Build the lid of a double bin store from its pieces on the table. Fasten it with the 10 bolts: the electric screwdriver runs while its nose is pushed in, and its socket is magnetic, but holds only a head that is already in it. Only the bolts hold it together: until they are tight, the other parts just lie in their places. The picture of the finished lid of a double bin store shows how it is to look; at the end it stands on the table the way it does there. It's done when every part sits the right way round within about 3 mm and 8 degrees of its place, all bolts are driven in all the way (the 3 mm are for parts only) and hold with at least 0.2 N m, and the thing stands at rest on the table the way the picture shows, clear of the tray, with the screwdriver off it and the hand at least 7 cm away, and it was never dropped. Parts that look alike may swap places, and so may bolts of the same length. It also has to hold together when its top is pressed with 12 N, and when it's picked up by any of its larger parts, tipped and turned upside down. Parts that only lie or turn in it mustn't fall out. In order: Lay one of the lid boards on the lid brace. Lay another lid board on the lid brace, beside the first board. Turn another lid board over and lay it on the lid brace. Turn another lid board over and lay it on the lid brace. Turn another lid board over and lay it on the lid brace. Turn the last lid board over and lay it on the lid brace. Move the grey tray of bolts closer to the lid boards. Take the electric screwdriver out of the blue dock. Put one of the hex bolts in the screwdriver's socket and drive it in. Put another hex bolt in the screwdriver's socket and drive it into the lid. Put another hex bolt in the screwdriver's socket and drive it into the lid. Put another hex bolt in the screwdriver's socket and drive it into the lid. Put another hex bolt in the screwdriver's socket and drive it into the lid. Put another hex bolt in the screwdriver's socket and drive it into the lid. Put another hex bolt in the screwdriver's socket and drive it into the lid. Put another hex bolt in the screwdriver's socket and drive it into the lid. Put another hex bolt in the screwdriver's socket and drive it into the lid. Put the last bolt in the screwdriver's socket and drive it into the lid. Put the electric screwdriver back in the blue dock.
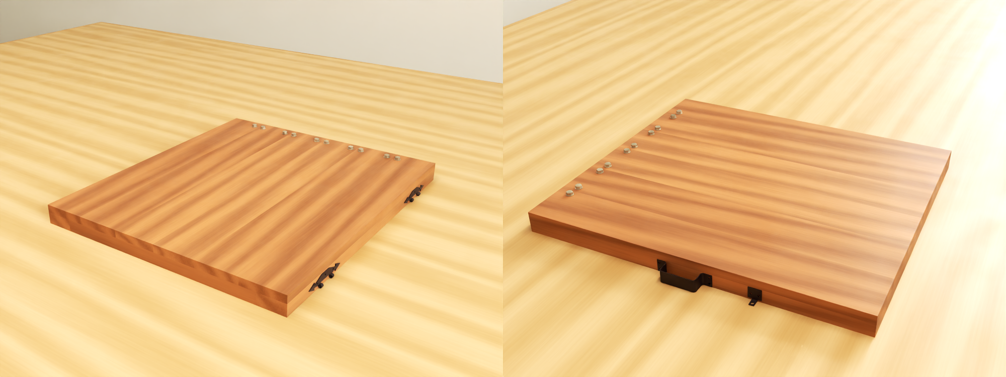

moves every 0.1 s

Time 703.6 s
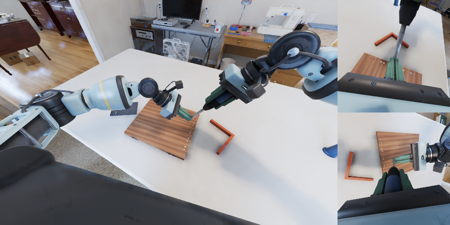C550 R538570321452587513416450522032e618533260 L524596325576561480475500403001e409563310 E514550

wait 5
R500499500
R500498500
R501497499
hold
R501498500
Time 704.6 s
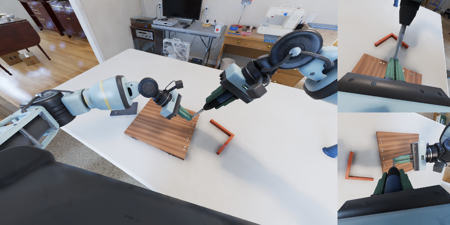C550 R538569321452587513416450522032e618533260 L524595325577561480475500403001e409564310 E514550

hold
hold
R500498500
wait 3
R500499500
R500500500
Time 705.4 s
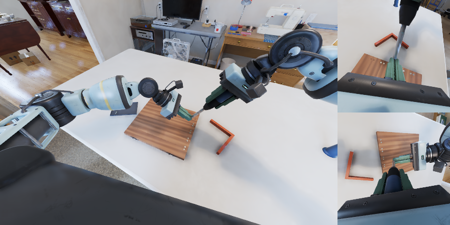C550 R538569321452587513416450522032e618533260 L524595325577561480475500403001e409564310 E514550

hold
R500500500
hold
hold
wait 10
